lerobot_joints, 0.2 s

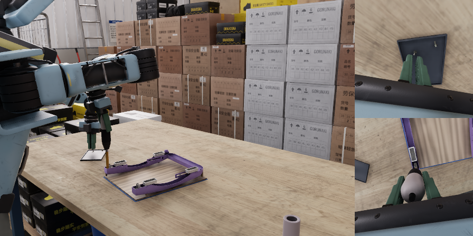R joints 120 11 -98 106 83 -85 105, 433 15 203, 20 -3 -98, -16 -99 0, 35. L joints 111 43 -120 75 104 -64 -126, 540 336 34, -10 -5 -99, 44 -90 0, 8. Torso joints 439. Base. Camera -234 -1089 514, 67 71 -22, 72 -69 -2
{"right_j1.pos": 119.7, "right_j2.pos": 10.6, "right_j3.pos": -98.1, "right_j4.pos": 105.8, "right_j5.pos": 83.0, "right_j6.pos": -84.8, "right_j7.pos": 104.8, "right_grip.pos": 32, "left_j1.pos": 111.1, "left_j2.pos": 42.5, "left_j3.pos": -119.7, "left_j4.pos": 74.9, "left_j5.pos": 103.6, "left_j6.pos": -63.7, "left_j7.pos": -126.2, "left_grip.pos": 8, "t1.pos": 439.1, "forward.pos": 0.0, "left.pos": 0.0, "turn_left.pos": 0.0}

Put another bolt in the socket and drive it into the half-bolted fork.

{"right_j1.pos": 119.4, "right_j2.pos": 10.6, "right_j3.pos": -98.4, "right_j4.pos": 105.8, "right_j5.pos": 82.6, "right_j6.pos": -84.5, "right_j7.pos": 104.9, "right_grip.pos": 0, "left_j1.pos": 110.5, "left_j2.pos": 42.0, "left_j3.pos": -118.8, "left_j4.pos": 73.2, "left_j5.pos": 105.7, "left_j6.pos": -65.9, "left_j7.pos": -128.9, "left_grip.pos": 8, "t1.pos": 438.9, "forward.pos": 0.0, "left.pos": 0.0, "turn_left.pos": 0.0}
